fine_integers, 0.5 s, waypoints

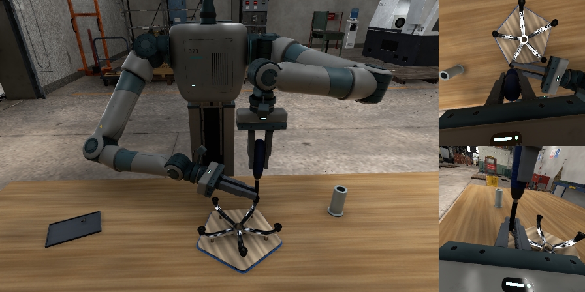R 525 133 78, 30 93 -22, 95 -31 1, 13. L 528 143 188, 1 0 -100, 0 -100 0, 31. Camera 1173 22 586, -89 1 -46, 2 100 -1
52502,13277,7805,-16213,-11836,-13044,1280,52840,14260,18815,31397,50,138,3092

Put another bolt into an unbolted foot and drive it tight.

52394,13224,6772,-16475,-11998,-12761,1237,52812,14289,18234,31356,41,1,1500
